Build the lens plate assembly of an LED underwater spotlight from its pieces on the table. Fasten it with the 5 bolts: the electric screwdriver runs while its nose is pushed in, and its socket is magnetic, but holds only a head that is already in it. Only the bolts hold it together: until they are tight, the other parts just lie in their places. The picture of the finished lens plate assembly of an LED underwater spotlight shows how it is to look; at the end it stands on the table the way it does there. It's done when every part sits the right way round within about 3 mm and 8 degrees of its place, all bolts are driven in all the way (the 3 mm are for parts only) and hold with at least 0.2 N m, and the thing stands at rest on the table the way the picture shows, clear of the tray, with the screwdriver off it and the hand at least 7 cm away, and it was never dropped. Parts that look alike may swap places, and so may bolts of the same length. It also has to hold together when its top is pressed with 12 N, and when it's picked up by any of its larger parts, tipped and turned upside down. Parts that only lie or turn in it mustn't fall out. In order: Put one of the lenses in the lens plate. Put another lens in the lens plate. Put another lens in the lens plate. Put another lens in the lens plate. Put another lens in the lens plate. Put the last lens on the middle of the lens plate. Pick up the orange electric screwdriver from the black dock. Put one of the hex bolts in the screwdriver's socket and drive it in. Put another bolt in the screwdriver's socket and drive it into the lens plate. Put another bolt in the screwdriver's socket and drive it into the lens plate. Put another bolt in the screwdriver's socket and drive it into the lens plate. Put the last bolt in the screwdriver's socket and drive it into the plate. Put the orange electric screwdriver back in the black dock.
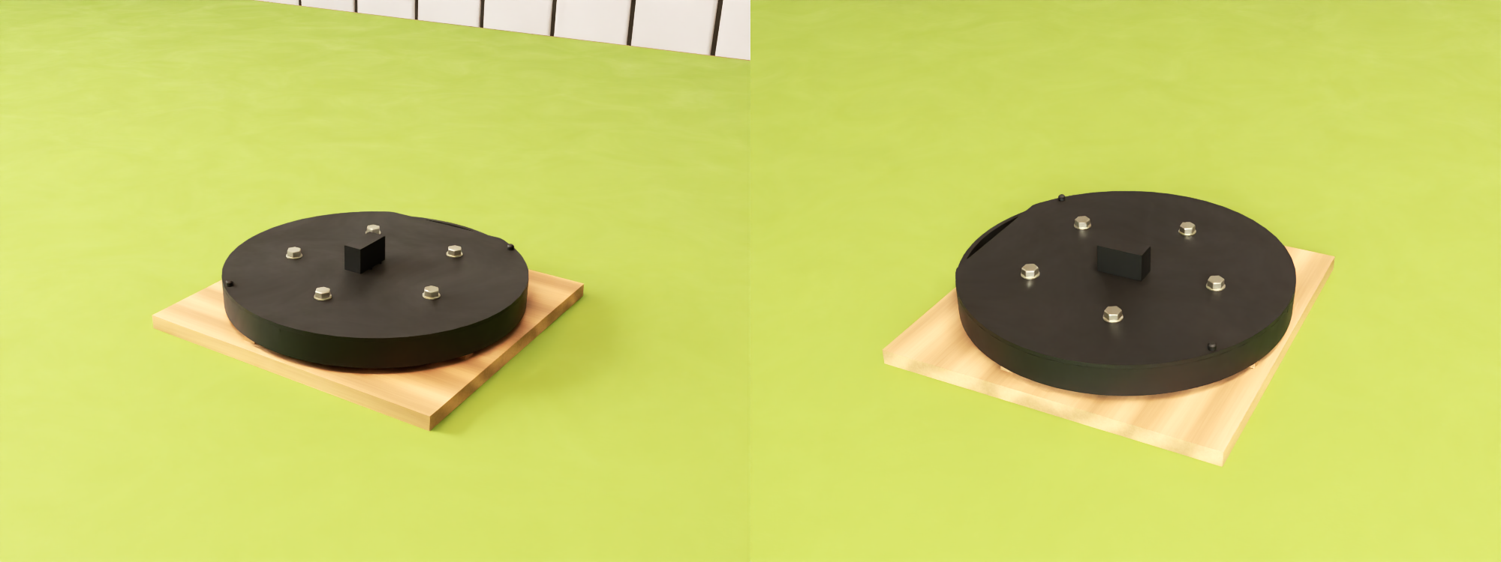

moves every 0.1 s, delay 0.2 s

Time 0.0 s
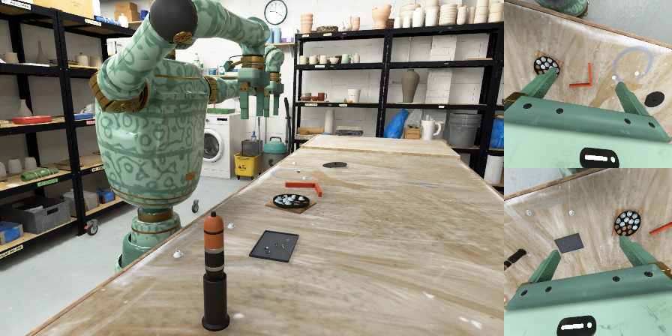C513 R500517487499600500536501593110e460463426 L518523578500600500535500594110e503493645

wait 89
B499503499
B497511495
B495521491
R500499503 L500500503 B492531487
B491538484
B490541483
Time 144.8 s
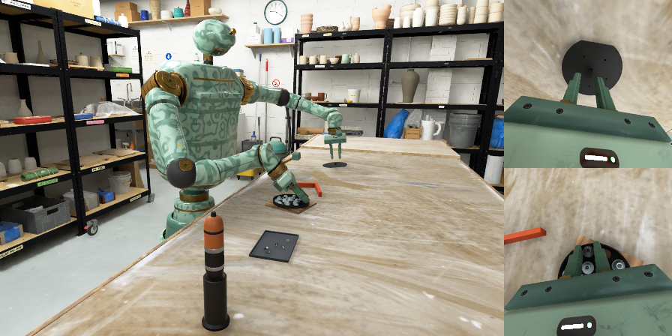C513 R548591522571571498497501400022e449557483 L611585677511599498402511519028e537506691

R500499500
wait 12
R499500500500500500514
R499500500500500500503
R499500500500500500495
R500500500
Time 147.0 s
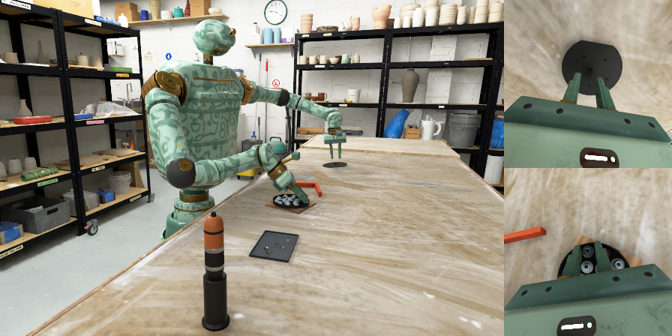C513 R547591523571571498497501400025e449557483 L611585677511599498402511519028e537506691

R499491500
R500494500
R500496500
hold
hold
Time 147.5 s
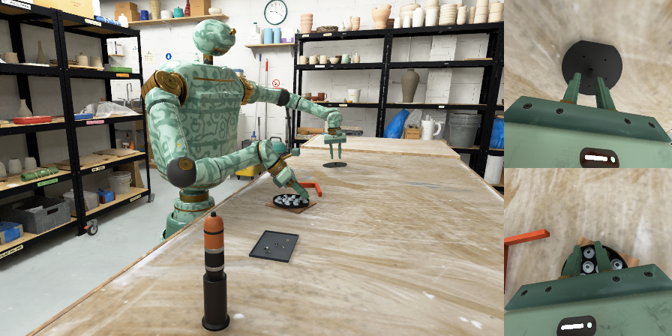C513 R547587523571571498497501400025e449556483 L611585677511599498402511519028e537506691

hold
R500500500
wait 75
L500500500500499500500
L499503500500498500500
L499507500500497500500
L498511499500495500500
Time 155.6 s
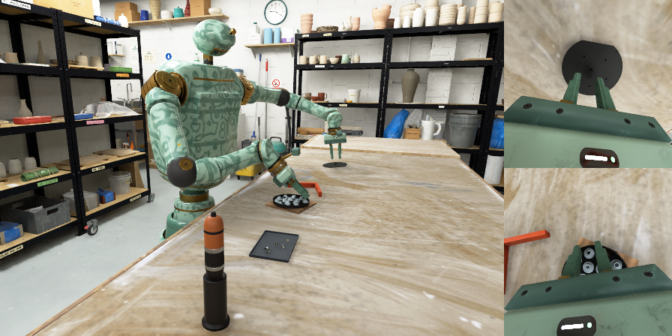C513 R547587523571571498497501400025e449556483 L611585677511599498402511518028e537506691

L499512499500495500500
L500511499500497500500
L500509500
L500506501
L500504500
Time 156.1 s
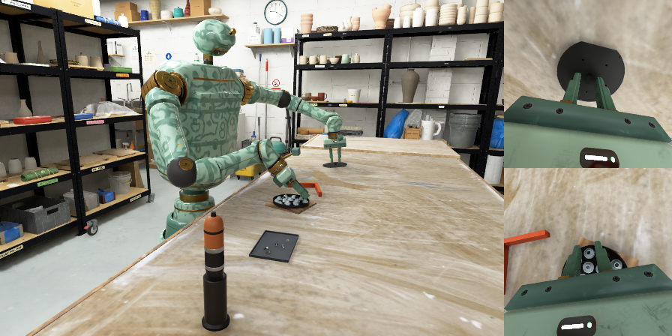C513 R547587523571571498497501400025e449556483 L611591677511599499401511511028e539508690

hold
hold
L500499500500500499472
hold
hold
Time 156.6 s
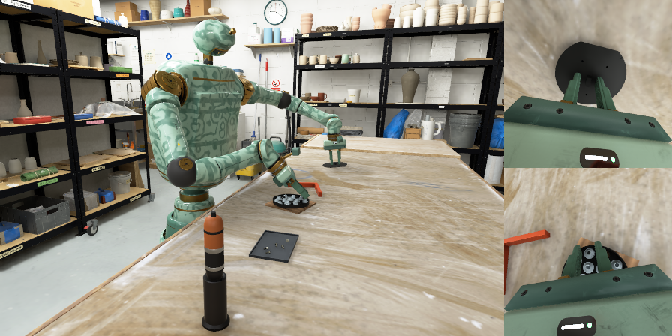C513 R548587523571571498497501400025e449556483 L611593677511599499401511511026e539509690

hold
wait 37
R498497497 L499498500
R496493494501500501500 L499497500
R493487486501499502500 L498492497499500501500
R488483477501499502500 L497488493499501501500
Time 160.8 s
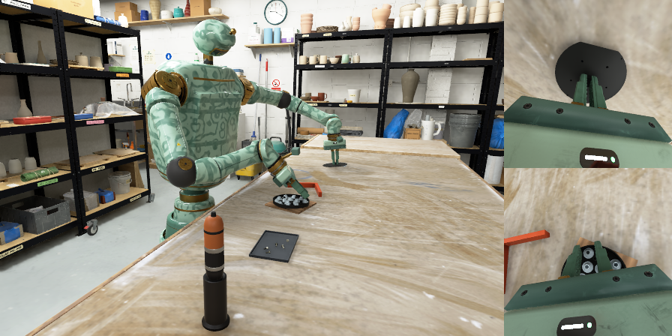C513 R547586522571571498497501400025e449556482 L611592677512599499401512511007e539509690

R483482467501498502500 L492484485498503501500
R479484461501498502500 L487484476497505502500
R476485459501498501500 L483486466496507503500
R475486457501498501500 L480489458496508504500
R475487457500497500500 L478493455496507503500
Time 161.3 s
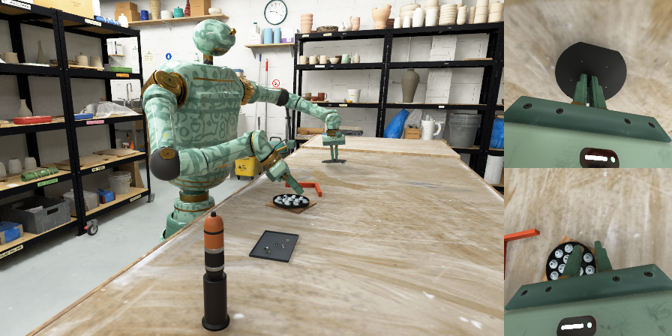C513 R539578506568573502499503400025e441548471 L607586669509599495402510516007e537506692

R474487456 L478496454496507503500
R475487461499497499500 L478497453496506503500
R479488468499496498500 L478497451496506502500
R485491478499497498500 L478498453497505502500
R490493486498498498500 L477499454498505502500
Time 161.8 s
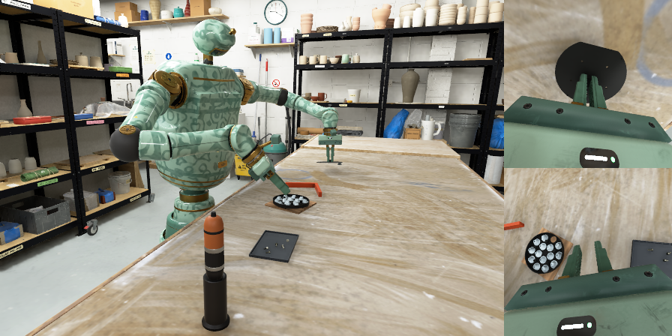C513 R525571485569572504504502400025e421532458 L595583645503599488404506528007e537505692

R495496493 L477499453498505501500
R498498498 L477499453498505501500
L477499454498504501500
L477499454499504501500e515509481
Re499503501 L477498453499504501500
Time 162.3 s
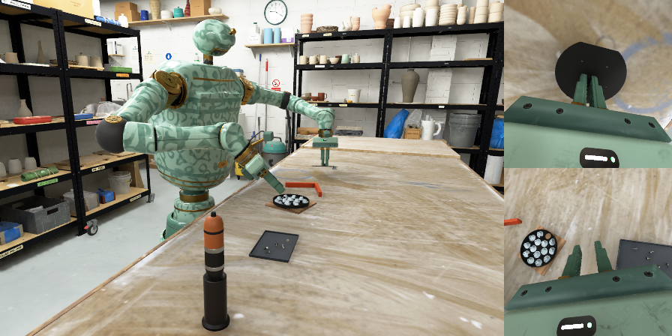C513 R522569480570571505507500400025e413526456 L583583620499599484407505536007e542510687

L477498454499504500500
L477499454500504500500
L478497452500504500500
L478497453500504500500
L478497453500504500500
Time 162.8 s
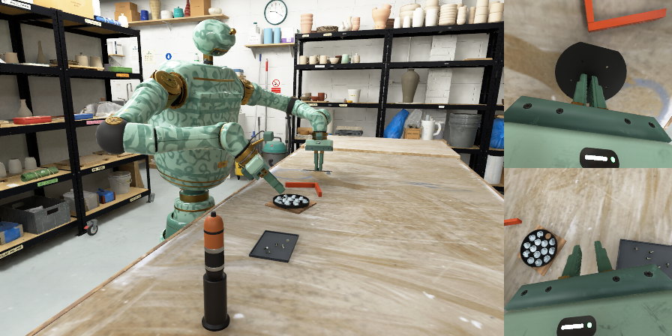C513 R522569480570571505507500400025e413527457 L571582595498599484410505543007e550516675

L478498454500503500500
L478498454501503500500
L477498454501504499500
L478497454501504499500
L478497454502503499500
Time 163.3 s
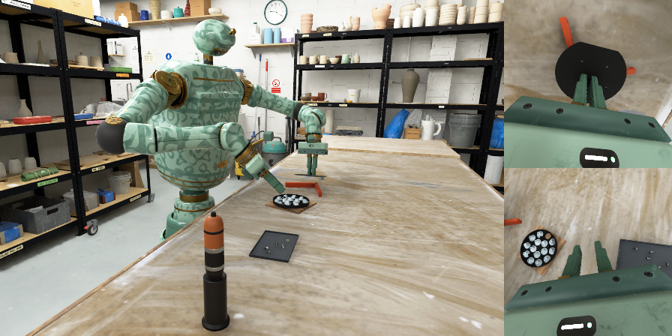C513 R522569480570571505507500400025e413527457 L559581570496599485413504549007e558522653

L478497454502503499500
L478498454503504499500
L478498455503504499500
L478499455504504498500
L478501455504505498500
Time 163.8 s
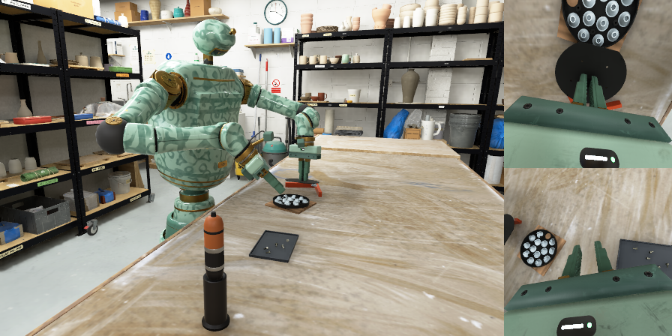C513 R522569480570571505507500400025e413527457 L547580546497600491416503555007e560524625

L480502459504505499500
L483504465504504499500
L488504475
L493504485501501499500
L497503494
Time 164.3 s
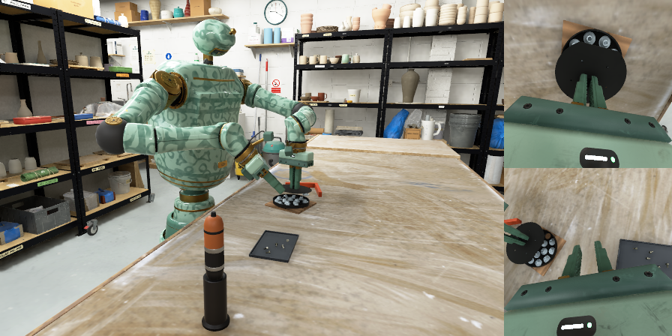C513 R522569479570571505507500400025e413527457 L537582524499600499421500561007e552521597

L499501498
hold
hold
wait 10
L499500501501500500500
L499501501502500501500
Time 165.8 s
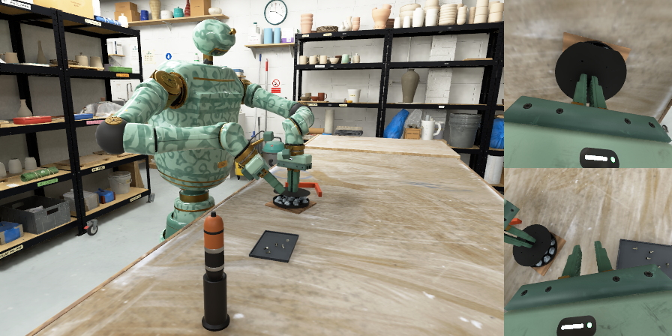C513 R522569480570571505507500400025e413527457 L535583522500600500421500561007e549521593

L500503502504500502500
L500504503506499503500
L500505503506499503500
L500506502504499502500
L499506501502500501500
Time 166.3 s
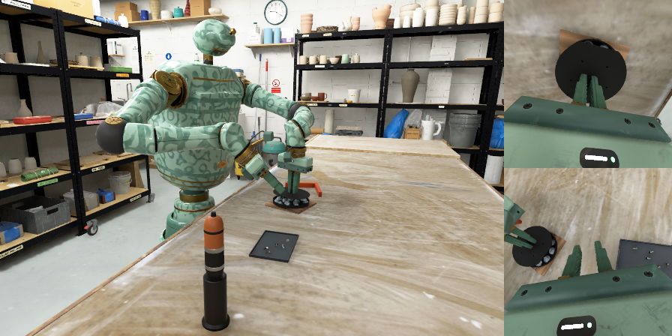C513 R522569480570571505507500400025e413527457 L535584522496600507421493560007e548521590

L499505501
L500504500
L500502500
hold
hold
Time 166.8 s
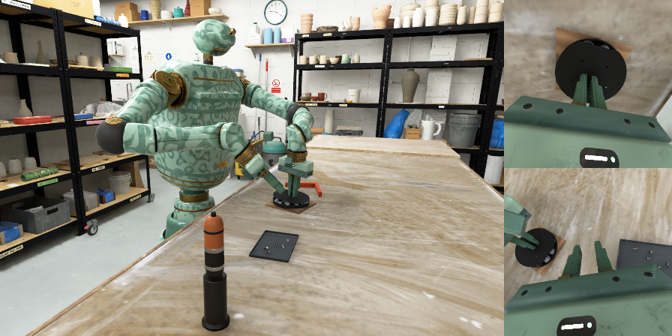C513 R522569480570571505507500400025e413527457 L535587523495599510421490560007e547522589

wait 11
L499500501
L499502501
hold
L500502500
hold
L500501500
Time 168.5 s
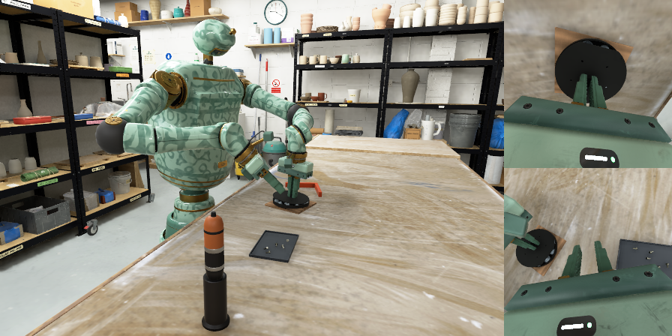C513 R522569480570571505507500400025e413527457 L535588523495599510421490560007e547522589

hold
L500500500
L500500500499500499500
L500501500499500498500e500505503
L500502500498500498500
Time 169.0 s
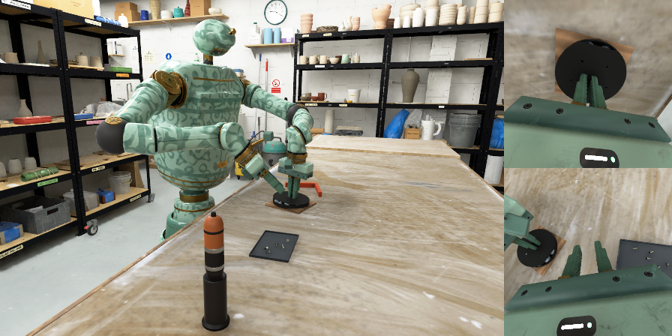C513 R522569480570571505507500400025e413527457 L535589523495599509421490560007e546523589

L499502500498500497500
L499502501498500497500
L499502501498500498500
L499501501498500498500
L499501501498500498500
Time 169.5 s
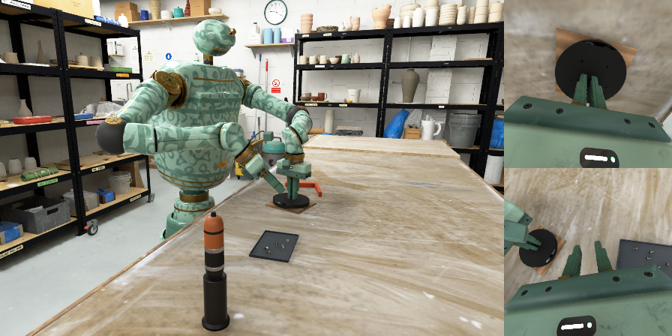C513 R522569480570571505507500400025e413527457 L535589523500600506420497560007e547524590

hold
hold
hold
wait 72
L499501501500500500514
hold
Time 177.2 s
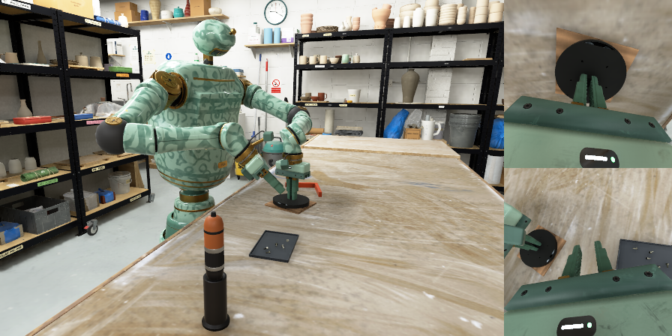C513 R522569480570571505507500400025e413527457 L535590523502600504420500560007e547525591

L500500500
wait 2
L500498500
L501496500
L501492501499499500500
L500488504499498501500
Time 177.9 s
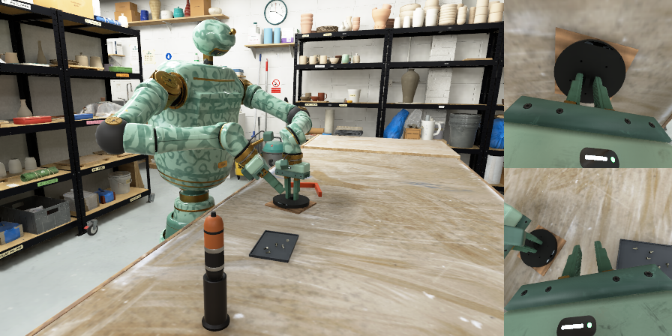C513 R522569480570571505507500400025e413527457 L535590523502600504420500560021e547525591

L501483511498496503500
L502479519497494506500
L506476528496492508500
L510476535496491509500
L515476538497493509500
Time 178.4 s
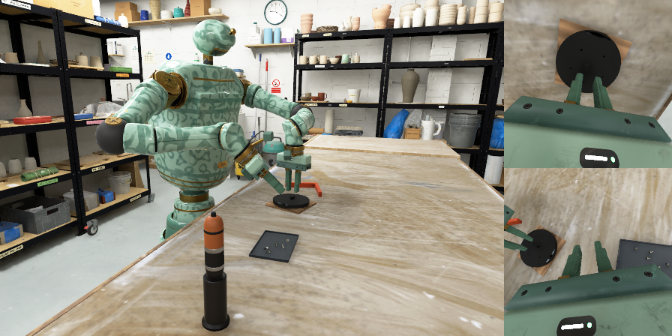C513 R522569479570571505507500400025e413527457 L536583527498600500417498556021e552523598

L519478539498496508500
L523481538500499506500e510493542
L528485538501501504500
L532490536502502502500
L535495535503503500500
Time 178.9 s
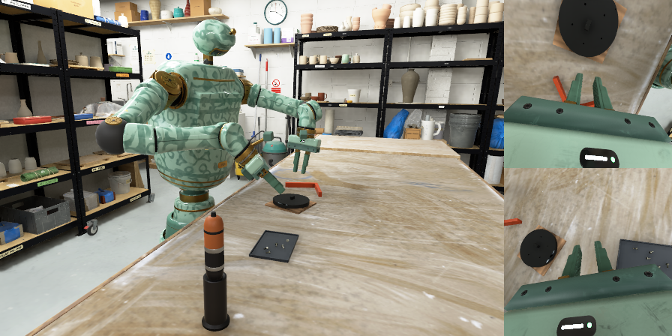C513 R522569480570571505507500400025e413527457 L545571546485599494413489547021e561520621

L537501533503505496500
L538504530504507493500
L536504524504507491500
L532503518503506489500
L524502512502505490500
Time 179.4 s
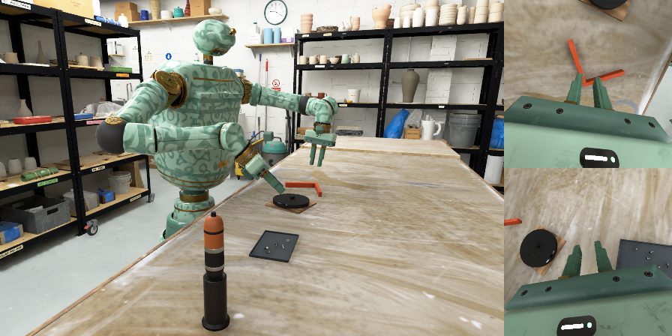C513 R522569480570571505507500400025e413527457 L564569564488599500416490554021e563514636

L514501507502504492500
L507500504501502495500
hold
hold
hold
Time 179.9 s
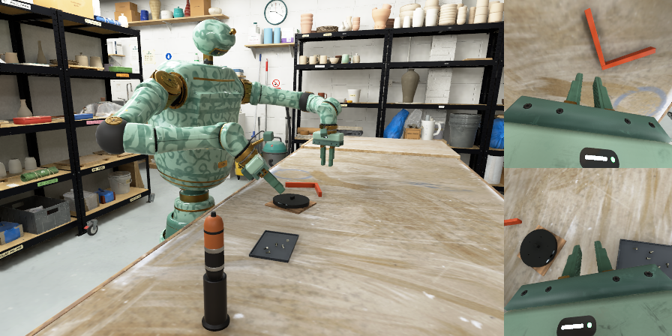C513 R522569480570571505507500400025e413527457 L575570570503600504420500560021e563510639

hold
hold
B500494499
B500485497
B501475496
B501466494
